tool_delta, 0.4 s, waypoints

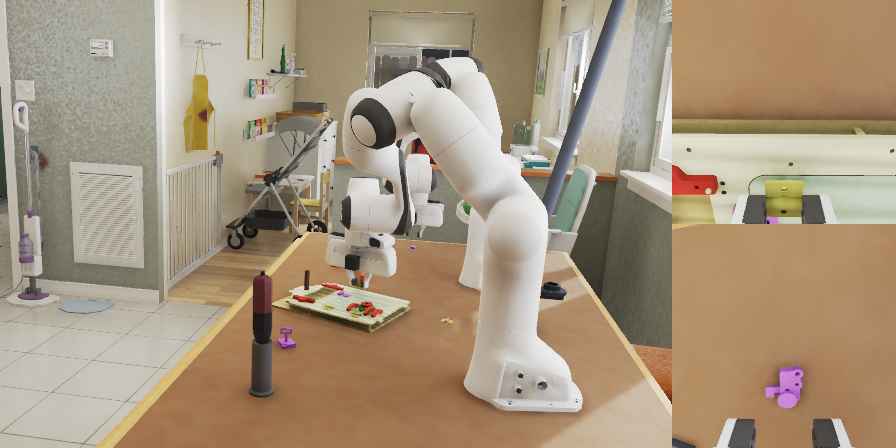R 301 535 2333, 0 100 -1, 95 0 -31, 33. L 85 534 1715, 0 100 0, 85 0 -53, 20. Camera 590, 1 22 98, 100 -4 0

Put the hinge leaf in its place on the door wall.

R500500500 L500500505500500500480
